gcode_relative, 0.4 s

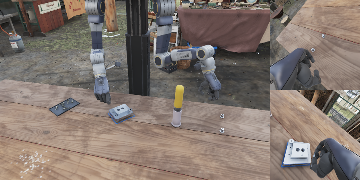R 480 -6 75, 0 15 -99, 94 34 5, 1, tips 18 34 106, 19 57 107, 7 45 65, -10 42 57, -22 41 52. L 326 480 76, -2 -27 -96, -47 -85 25, 15, tips 17 -26 106, 17 -68 108, 6 -43 74, -10 -40 66, -22 -39 60. Base. Camera 1216 359 662, -81 -24 -54, -26 96 -4

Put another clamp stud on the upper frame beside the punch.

T1 G91 G1 X2.6 Y2.6 Z-22.0 A-7.3 B0.0 C-0.2 S0.6
T2 G91 G1 X22.5 Y72.3 Z-28.9 A11.4 B-0.8 C-1.1 S14.9
